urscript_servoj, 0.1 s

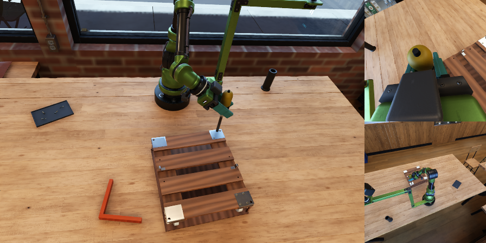R joints 26 -7 22 141 51 72 -144, 277 160 203, 20 79 -58, 96 -26 -3, 40. Camera 837 -120 778, -66 14 -74, 12 99 8
servoj([0.4471, -0.1218, 0.3764, 2.4628, 0.8892, 1.2512, -2.5217])
rq_move(146)

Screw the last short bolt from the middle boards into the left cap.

servoj([0.4461, -0.1160, 0.3787, 2.4678, 0.8922, 1.2408, -2.5253])
rq_move(191)
